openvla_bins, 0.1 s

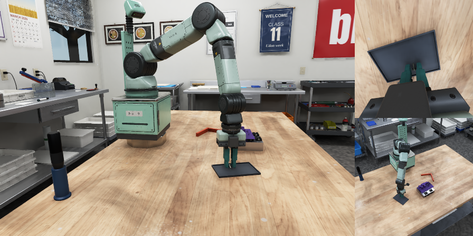R 193 167 859, 2 98 22, -100 2 -2, 15. Camera 372, -2 -98 -22

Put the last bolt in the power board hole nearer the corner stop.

128 128 128 128 128 128 1
